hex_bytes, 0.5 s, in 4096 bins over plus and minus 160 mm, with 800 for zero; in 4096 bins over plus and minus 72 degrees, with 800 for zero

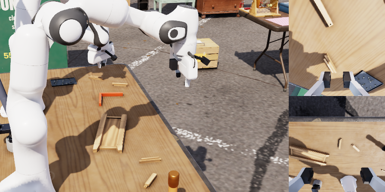R 162 584 1384, 0 100 0, 28 0 -96, 80. L -232 821 2128, 0 100 0, -57 0 -82, 20. Camera 940, 1 43 90, 100 -2 0

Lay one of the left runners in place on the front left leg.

8008008008008008000005356DAA648038095B7BF3
